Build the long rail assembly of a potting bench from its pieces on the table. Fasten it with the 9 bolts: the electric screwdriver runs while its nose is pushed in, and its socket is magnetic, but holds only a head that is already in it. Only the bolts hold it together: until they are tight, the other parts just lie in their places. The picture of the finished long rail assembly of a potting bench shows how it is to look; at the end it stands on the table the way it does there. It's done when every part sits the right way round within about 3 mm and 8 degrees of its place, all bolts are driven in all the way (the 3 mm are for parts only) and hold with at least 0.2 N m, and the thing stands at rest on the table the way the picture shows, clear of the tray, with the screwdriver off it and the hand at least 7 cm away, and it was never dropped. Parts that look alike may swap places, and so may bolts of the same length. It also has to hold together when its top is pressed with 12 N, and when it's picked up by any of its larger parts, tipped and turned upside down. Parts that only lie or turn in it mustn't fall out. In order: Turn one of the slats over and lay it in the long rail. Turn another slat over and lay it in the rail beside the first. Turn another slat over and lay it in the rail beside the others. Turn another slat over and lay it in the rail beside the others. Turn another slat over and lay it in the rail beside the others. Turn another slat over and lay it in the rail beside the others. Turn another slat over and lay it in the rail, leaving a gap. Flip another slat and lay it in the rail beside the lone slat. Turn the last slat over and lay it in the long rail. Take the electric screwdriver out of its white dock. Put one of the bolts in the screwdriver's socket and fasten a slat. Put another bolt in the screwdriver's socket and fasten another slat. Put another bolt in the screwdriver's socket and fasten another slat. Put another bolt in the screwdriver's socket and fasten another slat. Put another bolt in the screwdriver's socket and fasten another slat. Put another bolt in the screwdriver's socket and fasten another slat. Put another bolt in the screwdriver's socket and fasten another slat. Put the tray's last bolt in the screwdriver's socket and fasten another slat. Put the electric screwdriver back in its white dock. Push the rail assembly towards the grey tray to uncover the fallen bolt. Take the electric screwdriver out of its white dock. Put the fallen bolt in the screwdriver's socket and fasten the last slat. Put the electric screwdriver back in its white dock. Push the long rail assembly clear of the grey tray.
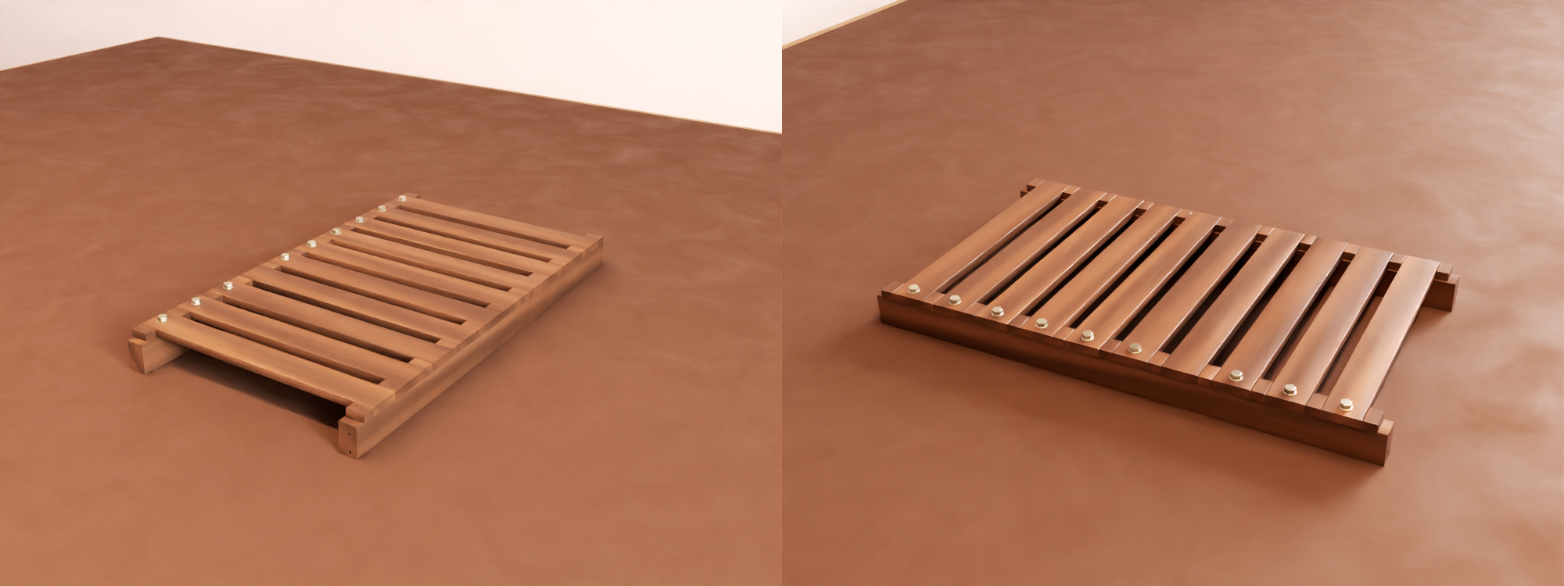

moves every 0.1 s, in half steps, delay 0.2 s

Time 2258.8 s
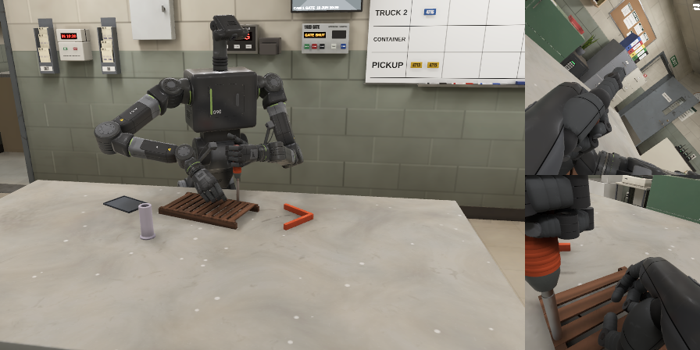C518 R462645619556582489519474405006t517532606i518562608m506543575r490540566l479539559e357596659 L457603630401490509507518598000t568406580i522462569m505468559r489470559l472460571e529633723

hold
hold
hold
hold
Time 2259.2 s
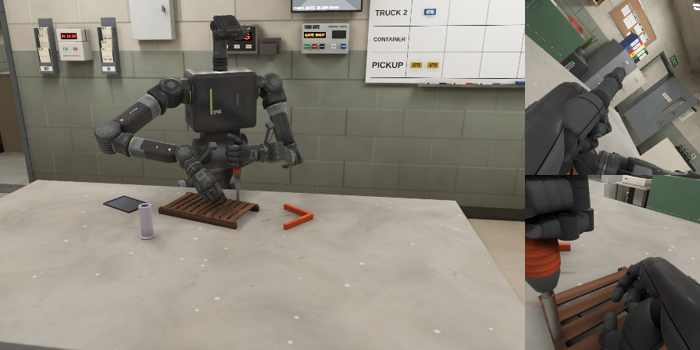C518 R462645619556582489519474405006t517532606i518562608m506543575r490540566l479539559e357596659 L457603630401490509507518598000t568406580i522462569m505468559r489470559l472460571e529633723

hold
Le441520509
hold
L502506500
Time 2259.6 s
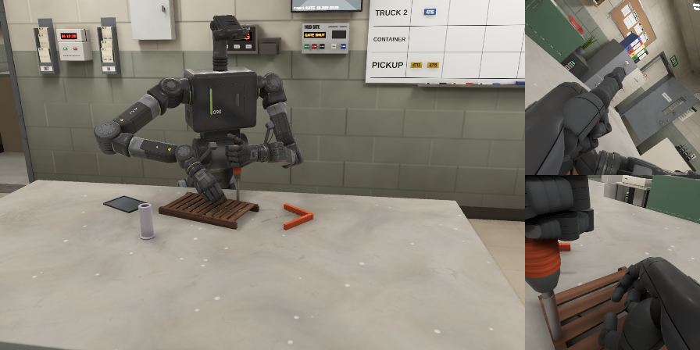C518 R462645619556582489519474405006t517532606i518562608m506543575r490540566l479539559e357596659 L457603630401490509507518598000t568406580i522462569m505468559r489470559l472460571e529633723

hold
hold
hold
L502506502
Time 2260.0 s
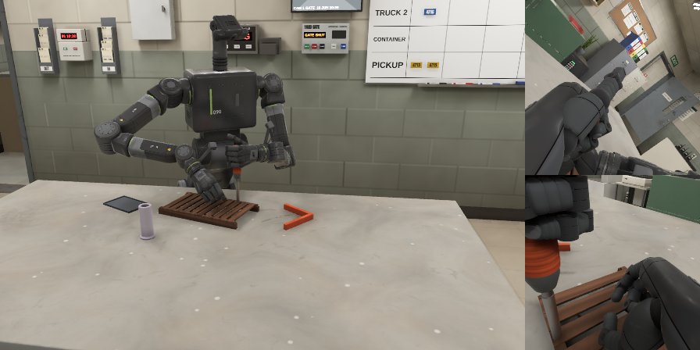C518 R462645619556582489519474405006t517532606i518562608m506543575r490540566l479539559e357596659 L457603630401490509507518598000t568406580i522462569m505468559r489470559l472460571e521635723

hold
hold
hold
hold
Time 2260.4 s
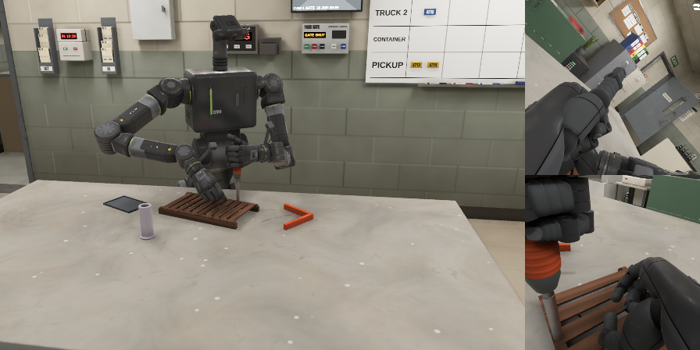C518 R462645619556582489519474405006t517532606i518562608m506543575r490540566l479539559e357596659 L457603630401490509507518598000t568406580i522462569m505468559r489470559l472459571e521635724

hold
hold
hold
hold
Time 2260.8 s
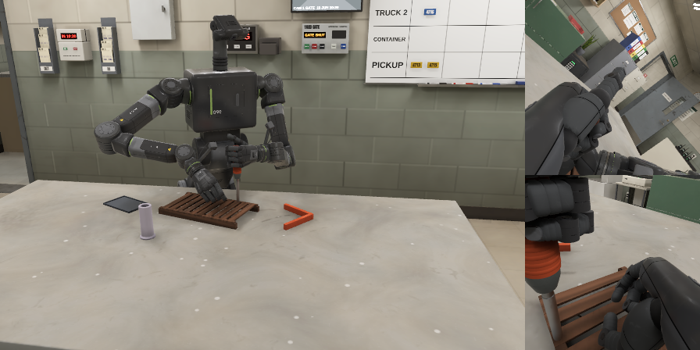C518 R462645619556582489519474405006t517532606i518562608m506543575r490540566l479539559e357596659 L457603630401490509507518598000t568406580i522462569m505468559r489470559l472459571e521635724

hold
hold
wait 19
R502502500
R504512500
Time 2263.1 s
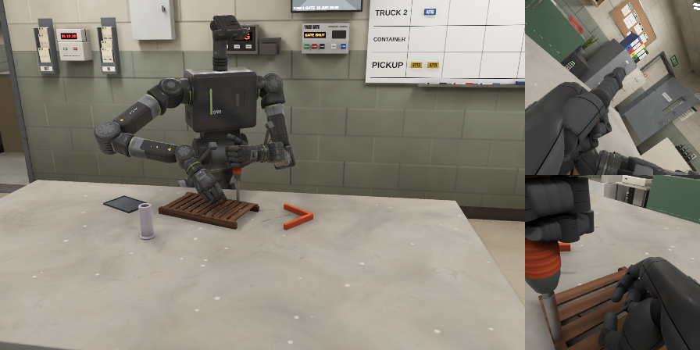C518 R462645619556582489519474405006t517532606i518562608m506543575r490540566l479539559e357596659 L457603630401490509507518598000t568406580i522462569m505468559r489470559l472459571e521635724

R504522500 L504502500e508498501
R502526500 Le516496502
R502520500 L502502502e518496500
R502514502 L502502502e516498502
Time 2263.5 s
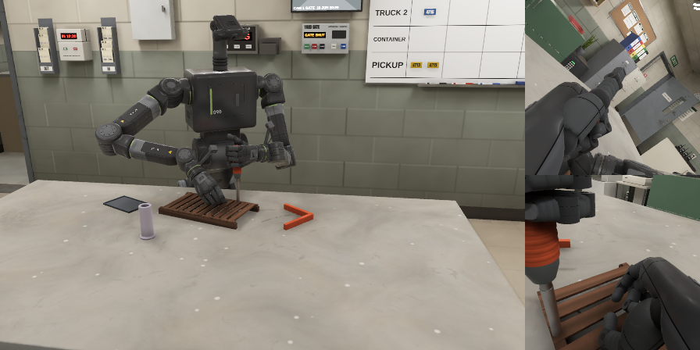C518 R462649619556582489519474405006t517532606i518562608m506543575r490540566l479539559e357598660 L457603630401490509507518598000t568406580i522462569m505468559r489470559l472459571e522635723

R502508502 Le516496500
R500504502 L502500502e516496500
Rt499499501 L502498500e516494500
Rt499498501 L504496500e518494498
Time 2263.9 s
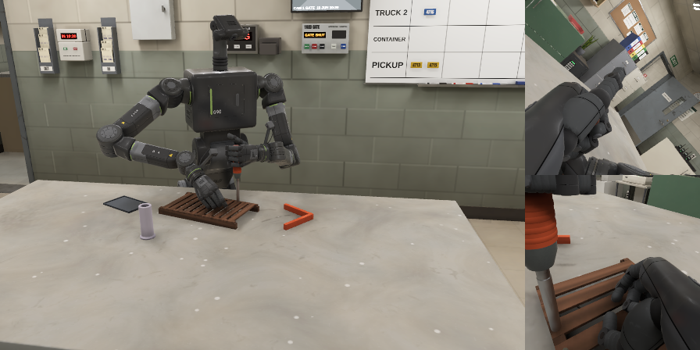C518 R462651619556582489519474405005t518532606i518562608m506543575r490540566l479539559e358599660 L457603630401490509507518598000t568406580i522462569m505468559r489470559l472460571e526634723

L504492502e521492496
L502484502e523490495
R500498502t498498501 L500478502
R500492502t498498501 L500474502
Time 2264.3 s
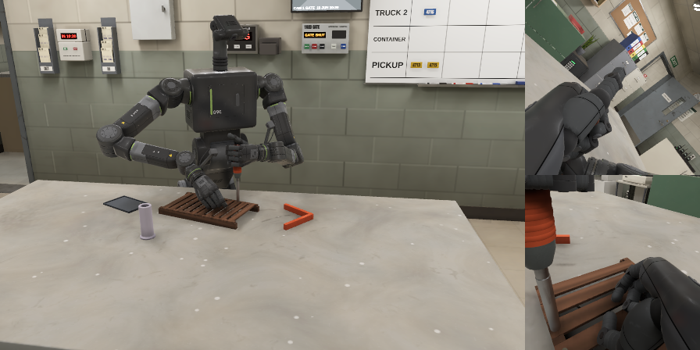C518 R462651619556582489519475405005t519532606i518562608m506543575r490540566l479539559e358599660 L457603630401489509507517598000t568406580i522462569m505468559r489470559l472459571e529633723

R500480502 L500484504e513492493
R500468502 L500486504
R500468502t500501500 L502488502
R502480502
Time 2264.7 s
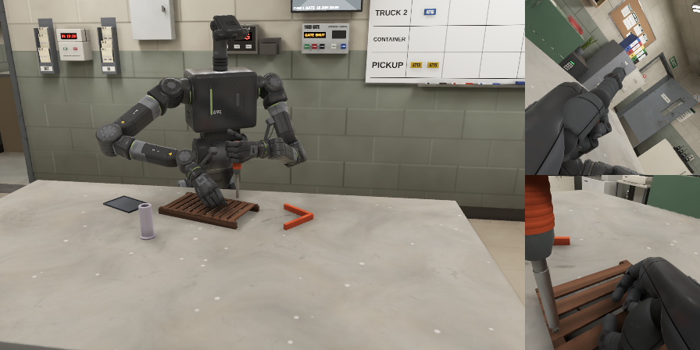C518 R462649619556582489519475405007t517530607i518562608m506543575r490540566l479539559e358598660 L457599630401489509507517598000t568406580i522462569m505468559r489470559l472460571e532631721

hold
hold
hold
hold
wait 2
